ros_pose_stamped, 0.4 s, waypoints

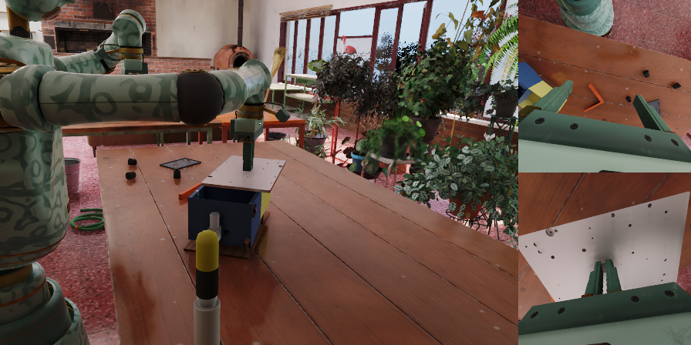R 574 -131 193, -1 0 -100, -57 -82 0, 8. L 344 227 308, 0 0 -100, 0 100 0, 110. Base. Camera 220 -996 459, 39 87 -29, 92 -39 4
right_pose: {position: {x: 0.5739, y: -0.1309, z: 0.1931}, orientation: {x: -0.954, y: 0.299, z: 0.004, w: 0.001}}
right_gripper: {position: 0.0075}
left_pose: {position: {x: 0.3443, y: 0.2271, z: 0.3083}, orientation: {x: 0.001, y: -1.000, z: 0.001, w: 0.002}}
left_gripper: {position: 0.1100}
base: {forward: 0.0000, left: 0.0000, turn_left: 0.000}

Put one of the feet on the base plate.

right_pose: {position: {x: 0.5737, y: -0.1314, z: 0.1950}, orientation: {x: -0.954, y: 0.299, z: 0.004, w: 0.001}}
right_gripper: {position: 0.0002}
left_pose: {position: {x: 0.3442, y: 0.2265, z: 0.3085}, orientation: {x: 0.001, y: -1.000, z: 0.001, w: 0.002}}
base: {forward: -0.0149, left: 0.0517, turn_left: 0.000}
